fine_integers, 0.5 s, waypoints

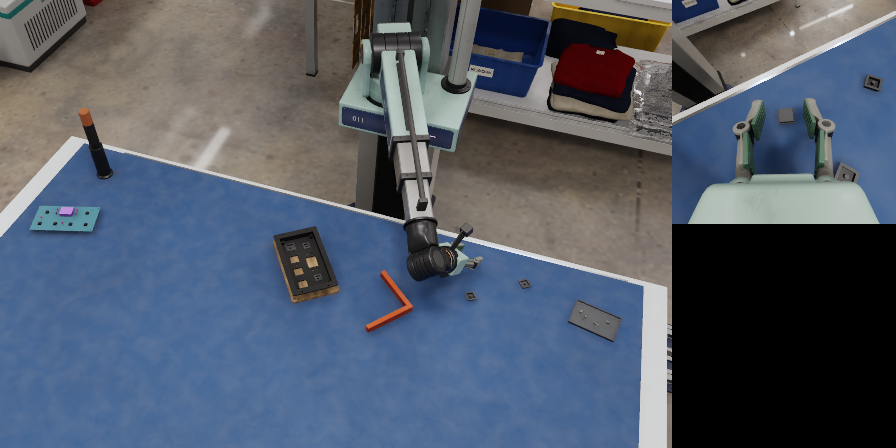R 442 332 43, -74 38 -55, 46 89 -1, 49. Base. Camera 1594 343 1390, -63 -21 -75, -33 95 1
44236,33242,4330,-5202,-21072,-2686,4884,0,0,0

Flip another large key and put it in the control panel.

44057,33652,2121,-4627,-21117,-2304,3294,-1,8,0
